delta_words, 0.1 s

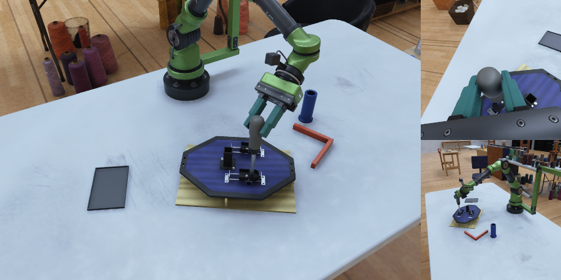R 103 540 622, -54 57 -62, -76 0 66, 34. Camera 768, -1 68 73, 100 1 0

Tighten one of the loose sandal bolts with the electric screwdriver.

R down 6 away 1 tipaway 0 close 34
